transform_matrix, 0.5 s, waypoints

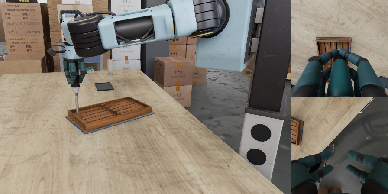R 395 -340 278, 0 0 -100, 1 -100 0, 30, tips 19 -23 109, 19 23 109, -19 23 109, -19 -23 109. L 548 209 169, 0 0 -100, 93 -36 0, 0, tips 21 6 129, 19 -10 131, -19 -4 129, -19 8 131. Base. Camera -132 851 411, 47 -82 -32, -86 -50 2
right matrix: 1.000 0.005 -0.001 0.395 0.005 -1.000 -0.002 -0.340 -0.001 0.002 -1.000 0.278; gripper: 0.030; thumb: 0.019 -0.023 0.109; index: 0.019 0.023 0.109; middle: -0.019 0.023 0.109; ring: -0.019 -0.023 0.109
left matrix: 0.364 0.931 -0.001 0.548 0.931 -0.364 0.001 0.209 0.000 -0.001 -1.000 0.169; gripper: 0.000; thumb: 0.021 0.006 0.129; index: 0.019 -0.010 0.131; middle: -0.019 -0.004 0.129; ring: -0.019 0.008 0.131
base: 0.000 0.000 0.000

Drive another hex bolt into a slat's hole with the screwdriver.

right matrix: 1.000 0.005 -0.001 0.395 0.005 -1.000 -0.001 -0.340 -0.001 0.001 -1.000 0.278
left matrix: 0.364 0.931 -0.001 0.537 0.931 -0.364 0.001 0.193 0.000 -0.001 -1.000 0.192; thumb: 0.018 -0.001 0.126; index: 0.019 0.008 0.122; middle: -0.019 0.008 0.122; ring: -0.019 -0.009 0.122
